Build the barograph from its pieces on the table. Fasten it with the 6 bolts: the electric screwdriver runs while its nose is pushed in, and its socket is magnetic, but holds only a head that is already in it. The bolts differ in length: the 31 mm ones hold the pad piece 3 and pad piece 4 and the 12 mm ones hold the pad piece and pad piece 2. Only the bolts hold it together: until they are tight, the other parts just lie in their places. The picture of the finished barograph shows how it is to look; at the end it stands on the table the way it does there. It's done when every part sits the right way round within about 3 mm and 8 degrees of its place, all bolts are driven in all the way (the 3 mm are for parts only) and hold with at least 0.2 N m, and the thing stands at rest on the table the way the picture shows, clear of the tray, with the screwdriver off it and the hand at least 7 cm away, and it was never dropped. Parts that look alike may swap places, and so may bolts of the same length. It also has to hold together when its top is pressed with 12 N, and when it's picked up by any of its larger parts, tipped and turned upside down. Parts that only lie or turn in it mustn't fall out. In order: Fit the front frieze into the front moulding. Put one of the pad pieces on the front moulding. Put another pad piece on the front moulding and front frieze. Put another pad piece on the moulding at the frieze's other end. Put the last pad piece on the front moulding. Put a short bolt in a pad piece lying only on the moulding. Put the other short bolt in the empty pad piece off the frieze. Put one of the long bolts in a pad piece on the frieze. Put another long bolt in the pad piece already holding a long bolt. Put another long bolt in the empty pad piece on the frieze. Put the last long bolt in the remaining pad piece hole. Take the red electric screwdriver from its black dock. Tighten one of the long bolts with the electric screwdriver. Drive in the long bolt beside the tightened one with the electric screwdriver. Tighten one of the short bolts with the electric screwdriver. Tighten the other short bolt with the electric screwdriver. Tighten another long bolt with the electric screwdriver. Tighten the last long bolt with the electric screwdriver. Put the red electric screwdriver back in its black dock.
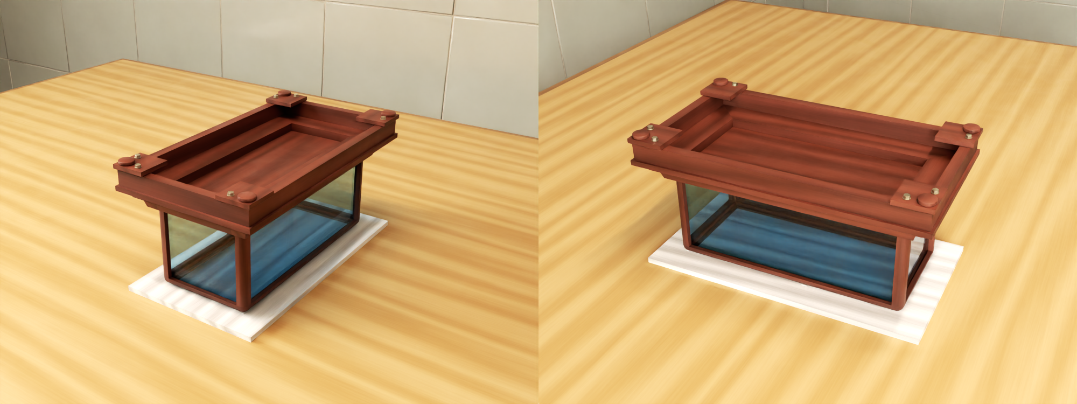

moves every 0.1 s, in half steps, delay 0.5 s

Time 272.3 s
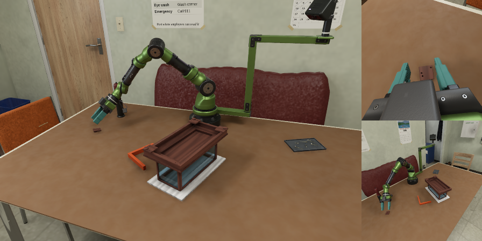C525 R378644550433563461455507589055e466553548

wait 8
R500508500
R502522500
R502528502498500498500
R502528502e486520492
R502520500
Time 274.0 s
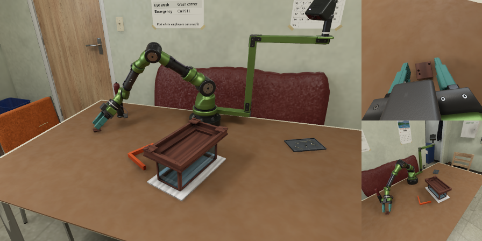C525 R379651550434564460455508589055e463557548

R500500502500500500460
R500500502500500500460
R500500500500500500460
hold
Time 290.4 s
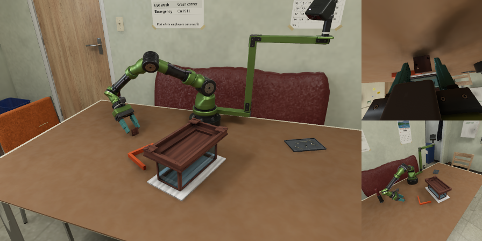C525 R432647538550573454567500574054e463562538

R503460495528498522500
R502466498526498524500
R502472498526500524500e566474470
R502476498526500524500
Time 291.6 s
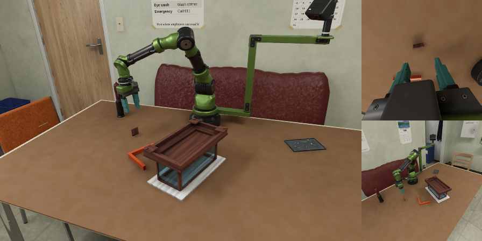C525 R434621537502600507568494573054e504538523

R502516500523498528500
R502520500523498528500
R502528498521500529500
R503534495521500529500
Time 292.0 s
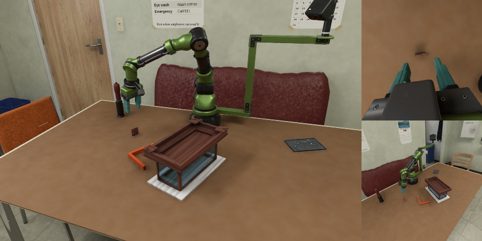C525 R434622536480595526568494573054e517540515

R504544497521498527500
R504554499516498524500
R502556500511498514500
R500548498505500505500
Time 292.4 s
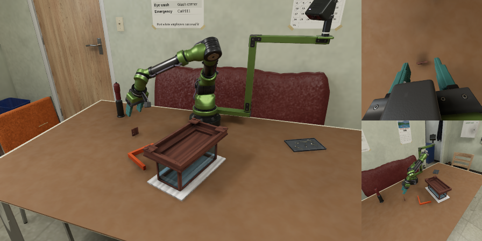C525 R435626536463584539569497573054e528550504

R500530498
R500512498
hold
hold
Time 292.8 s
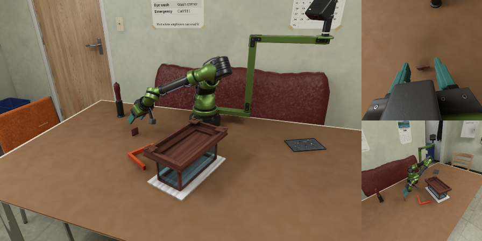C525 R435637536449571548568500573054e535565494

hold
hold
hold
hold
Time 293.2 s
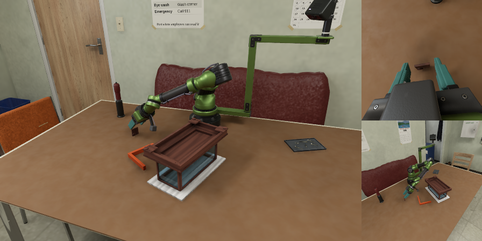C525 R435641535449571548568500573054e534568492

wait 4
R500502500
R502518500
R502538502
R500546502
R500542500
R502526500
hold
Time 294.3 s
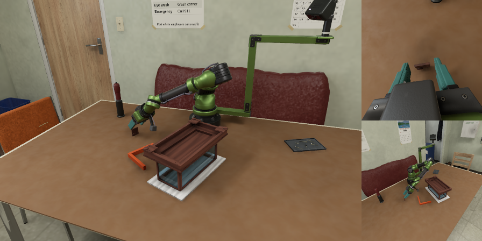C525 R435643535449571548568500573054e533569492

hold
hold
hold
R498502498
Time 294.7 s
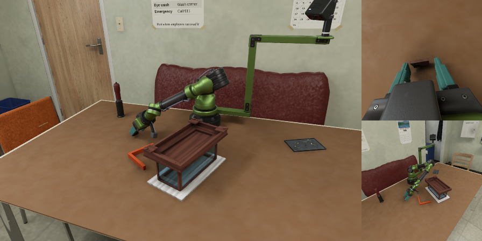C525 R436651536449571549569500573054e531573490

R497506496
R497510496
hold
R500502498
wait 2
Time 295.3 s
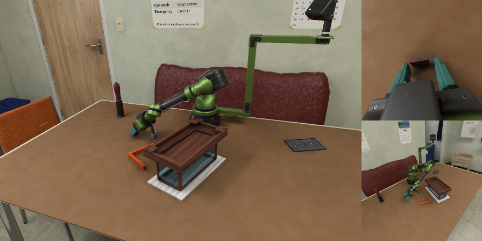C525 R435652535449571548568500573054e530573490

hold
R500500500500500500460
R500500500500500500460
R500500500500500500460
hold
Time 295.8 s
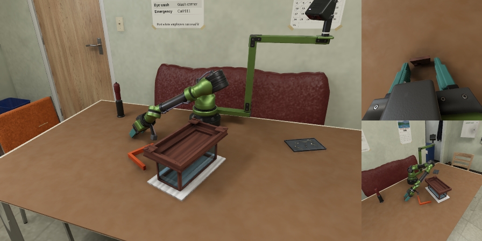C525 R435653535449571548568500573054e530574490

hold
R500500500500500500460
R500500500500500500490
R500500500500500500490
R500494500500500500490
R502486502
R502476502
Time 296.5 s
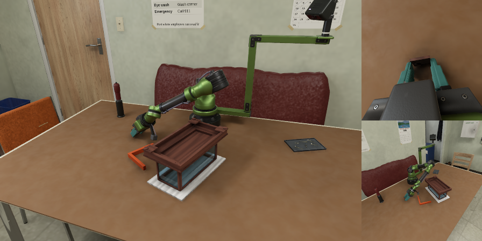C525 R435653535449571548568500573038e530574490

R500468498
R498472498
hold
hold
hold
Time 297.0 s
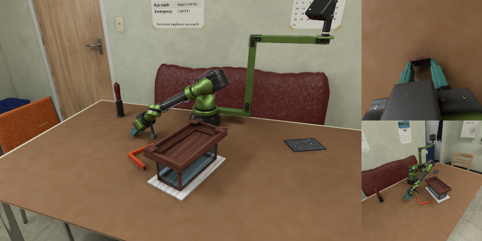C525 R435650535449571548568500573038e531572490

hold
hold
hold
hold
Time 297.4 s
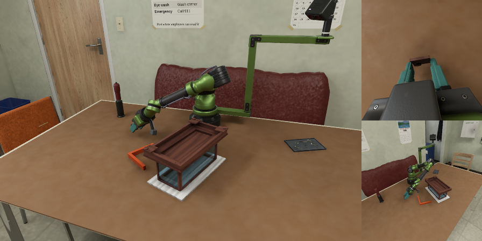C525 R435646535449571548568500573038e532570491

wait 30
R502498498
R504484489498500500500
R506468477493498497500
R510448464487496494500
R517430455483496495500
R523422447483498493500
R530422440480498489500
R533426433478496488500
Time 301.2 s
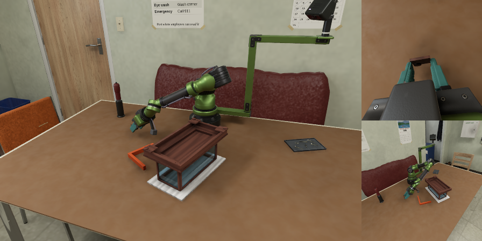C525 R436644533449572547568501573038e535568493

R533432431478494488500
R536438425475494484500
R538444416475494482500
R541456410474494480500
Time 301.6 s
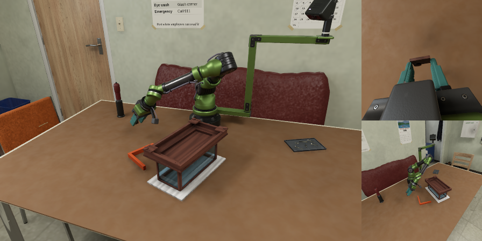C525 R440629522452580536566507574038e542555503

R543468407472494478500
R545480405472494476500
R547488405473494474500
R545494407475494474500
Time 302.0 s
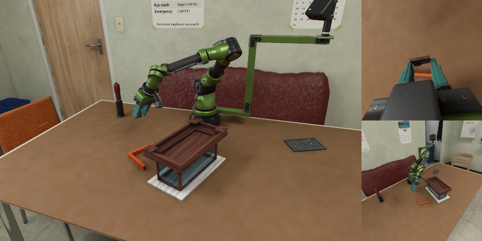C525 R448614506460590518564513575038e546545514

R545498409475492474500
R545504407477492472500
R545508405479494471500
R545512407481494471500
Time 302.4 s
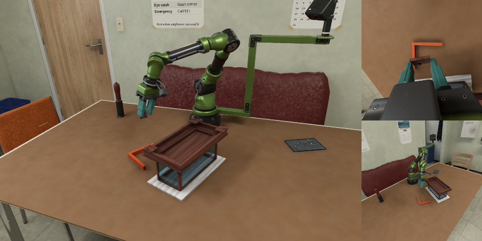C525 R458607486476597498563518575038e542540519

R548518411480494469500
R548518411482494469500e469528463
R546514411484494468500
R543508409484496466500
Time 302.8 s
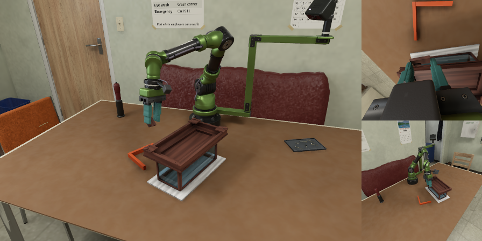C525 R470608463500598479563516576038e535540517

R543500409486496466500
R544492413488496468500
R543488422491496469500
R533504444494498477500
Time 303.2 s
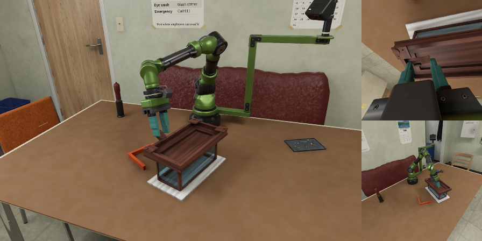C525 R479610446521593469563512577038e528545509

R519526470496500487500
R508534488
R504528499
R502518502
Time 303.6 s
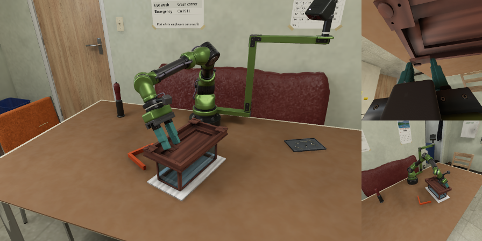C525 R490609427544581462562503578038e519554501

hold
hold
hold
hold
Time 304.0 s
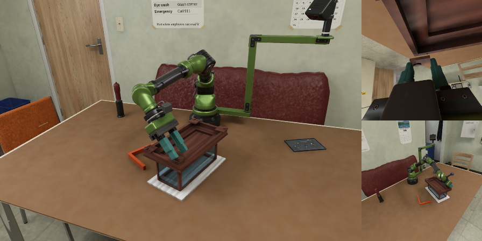C525 R494615421552576461562499579038e518558498

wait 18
R500504500500498500500
R502506498
hold
hold
hold
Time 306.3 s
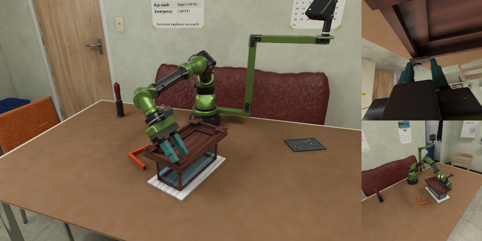C525 R494615421551576461561499579038e518558498

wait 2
R500502500
R500506500
R500508500
hold
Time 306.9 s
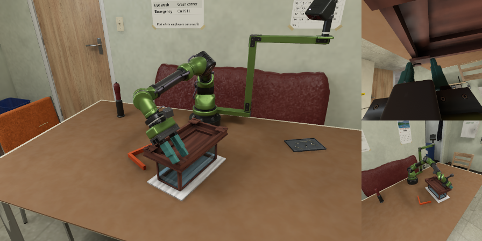C525 R494616421552576461561499579038e518558498

hold
hold
hold
R500504500500500500515
R500504500500500500514
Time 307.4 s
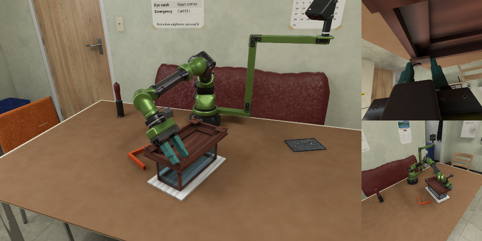C525 R494617421552576461561499579038e518558498

hold
hold
hold
hold
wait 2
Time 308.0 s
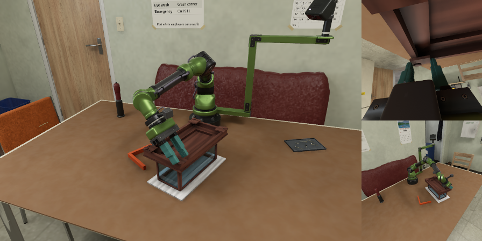C525 R494617421552576461561499579040e518558498

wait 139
R500498500
R500486502
R504474501500500500460
R525472494496500499500
R553478487489500498500
R579488486485502496500
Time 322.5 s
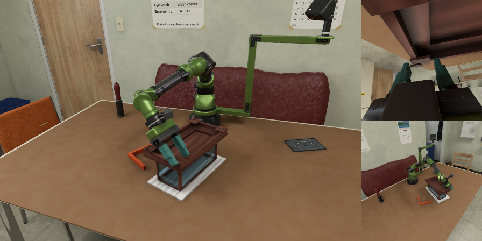C525 R494617421552576461561499579052e518559498

R598498489481504493500e569468525
R607500494480508491500
R611496497484512489500
R612490501485514486500
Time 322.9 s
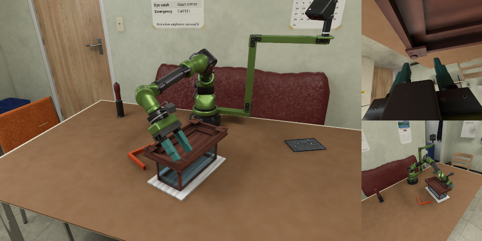C525 R502612419553573457561503579039e521555500

R608486504487516486500
R607486510493520485500
R606486516497522482500e537466561
R596488518499522482500e509462561
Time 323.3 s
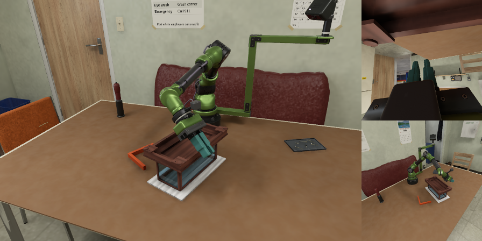C525 R523611418554564445566508575012e536547508

R589490519501522484500e487464555
R579490523504520485500e482468550
R571490526508520486500e483474543
R570492529510520486500e482478540
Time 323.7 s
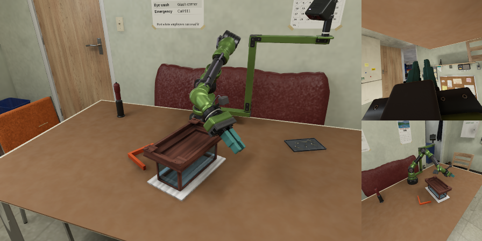C525 R547608421552553433577504563012e546540520

R571492533512520488500e481482534
R573494536516520487500e485486531
R578496541518522489500e492490526
R578498541521520490500
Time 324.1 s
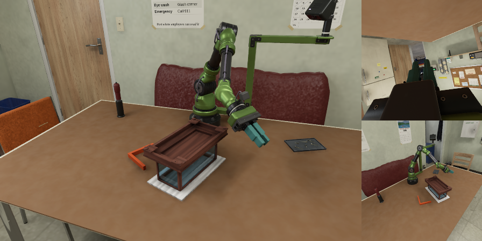C525 R565606426547550427586492550012e543533532

R572502542523520490500
R566508543525518492500
R565512548526516496500
R561512550528516497500e496504487
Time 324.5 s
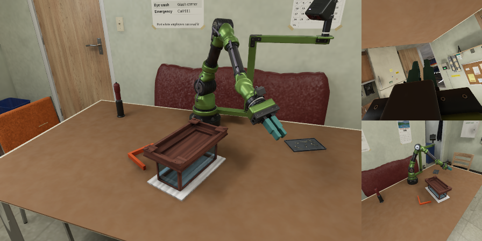C525 R581605434539554426592479533012e540529538

R567516559532514499500
R564520564535512500500
R567528572535508504500e513514469
R561534571534506506500e509520458
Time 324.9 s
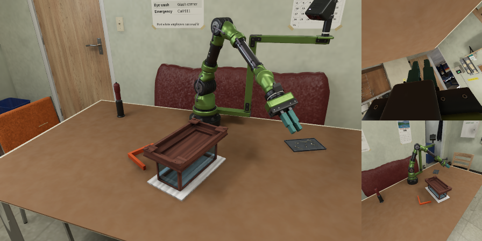C525 R598606446532567433594469513012e540529540

R550536568534506508500e510524452
R547544573534502510500e513530447
R545550575535498512500e518538440
R546558577533496515500e525550435
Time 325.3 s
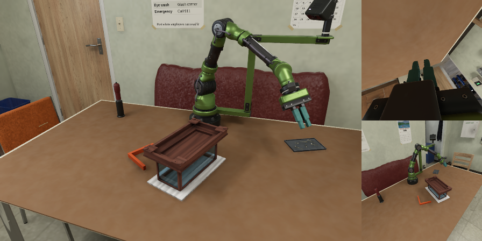C525 R611611459526581448595468498012e542531535

R546564579531494517500e535562433
R540570580531490517500e539570434
R534572579529486517500e540578440
R526570569523486516500e538580447
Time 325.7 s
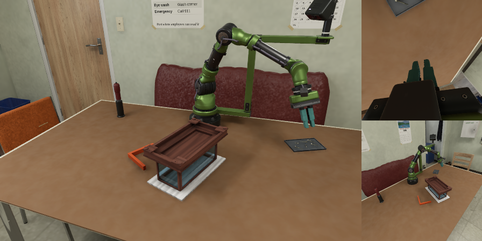C525 R623621477517595473597480489012e545538523

R517568552517488513500e529578454
R507560531509494507500
R502548512
R500528502
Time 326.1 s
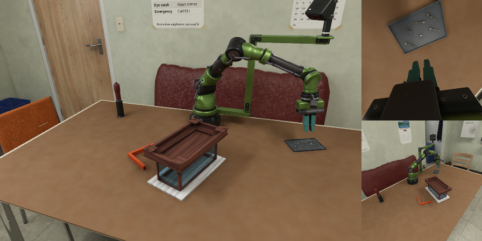C525 R631637495505600496600495494012e554553509

hold
hold
hold
hold
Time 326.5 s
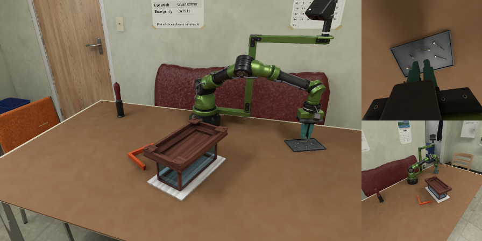C525 R632649501500600502600500498012e559565503

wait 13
R502510498e503512493
R504522497500504502500
R504524497
R502522498500502500500
R502516498500502500500
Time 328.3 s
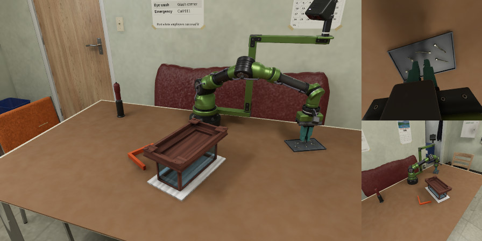C525 R632649500500600502600500498012e559565503

R502512500
R502508500
hold
R500502500500500500489
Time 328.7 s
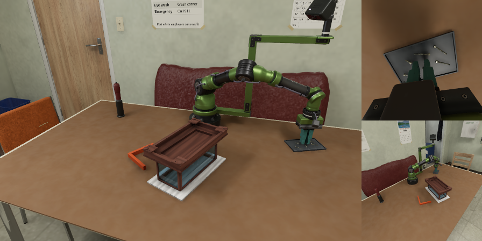C525 R633654500499600502600501496012e561568502

hold
hold
hold
hold
R498496500
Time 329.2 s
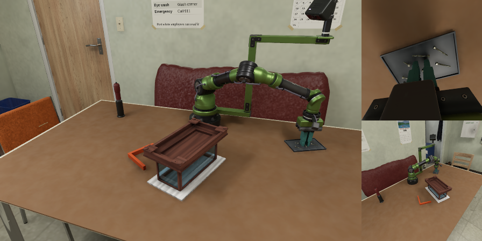C525 R633655500499600502600501495012e561569501

R500486500
R500474500
R500470500
R500478500
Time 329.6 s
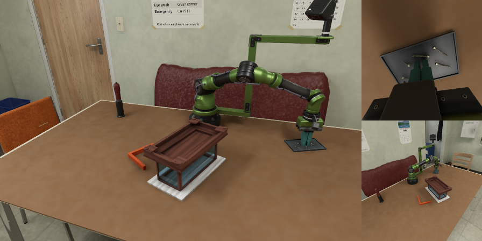C525 R633655500499600502600501495006e561569501

hold
hold
hold
hold
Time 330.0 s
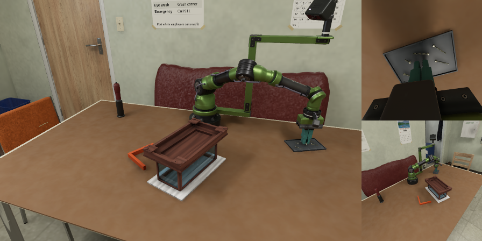C525 R633651500499600502600501495006e560567502

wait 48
R492498487498496502500
R480496467495490505500
R466494445492482510500
R449490426488474514500e477502486
R437488415487472517500
R431488415489472520500
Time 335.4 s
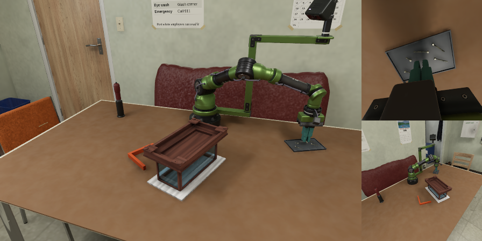C525 R632649499498600502600502497006e560566502

R429484417492472522500
R427480419492472522500e472500489
R426478423494472523500
R425478428496472525500
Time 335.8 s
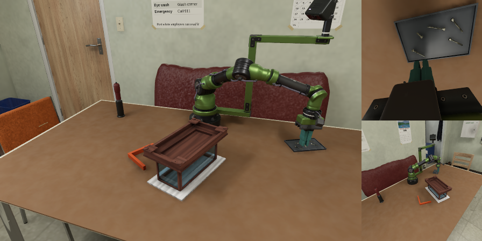C525 R622648484490599493598511514006e555566500

R423478430497474527500
R423480432498476527500e476506490
R420478435501476528500
R417478439503476530500
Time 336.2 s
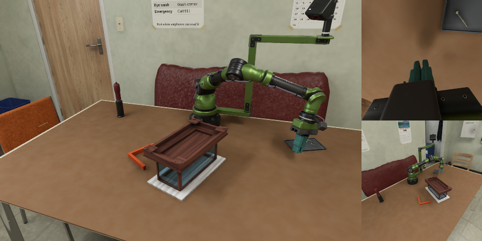C525 R606643466476596483590528533006e549566497

R415476444505478530500
R416474447507480529500e472504493
R414474450509482529500
R414476450509482531500
